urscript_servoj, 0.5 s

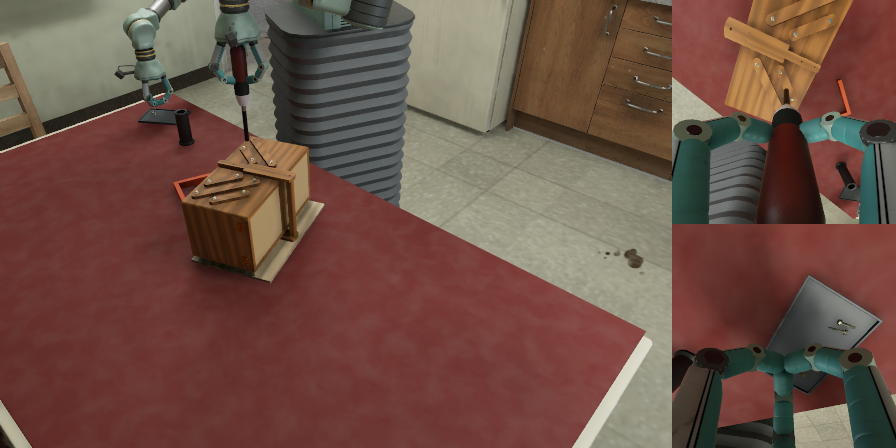R joints 77 34 -99 76 -112 77 -37, 562 -198 58, 0 14 -99, -54 -83 -12, 0, tips 0 -7 132, 7 4 132, -7 3 132. L joints 121 72 -105 113 -125 127 5, 401 416 352, 2 7 -100, 98 17 3, 25, tips 0 23 132, 18 -9 131, -17 -8 131. Torso joints 401. Base. Camera 634 1547 835, -29 -74 -61, -93 37 -1
servoj([1.3378, 0.5863, -1.7324, 1.3216, -1.9612, 1.3526, -0.6498]) # right
rq_move(255) # right
set_thumb([0.000, -0.007, 0.132]) # right
set_index([0.007, 0.004, 0.132]) # right
set_middle([-0.007, 0.003, 0.132]) # right
servoj([2.1181, 1.2538, -1.8255, 1.9662, -2.1791, 2.2237, 0.0854]) # left
rq_move(210) # left
set_thumb([0.000, 0.023, 0.132]) # left
set_index([0.018, -0.009, 0.131]) # left
set_middle([-0.017, -0.008, 0.131]) # left
set_torso([0.401])
set_base([0.000, 0.000, 0.0000])

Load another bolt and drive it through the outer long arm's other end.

servoj([1.3157, 0.5238, -1.6234, 1.2896, -1.8091, 1.4645, -0.3552]) # right
set_thumb([0.000, -0.004, 0.130]) # right
set_index([0.003, 0.002, 0.130]) # right
set_middle([-0.003, 0.002, 0.129]) # right
servoj([1.9415, 0.9369, -1.6764, 1.9829, -2.1002, 2.1189, 0.4869]) # left
rq_move(236) # left
set_thumb([0.000, 0.008, 0.121]) # left
set_index([-0.001, 0.004, 0.115]) # left
set_middle([-0.001, 0.000, 0.120]) # left
set_base([0.000, 0.000, 0.0004])
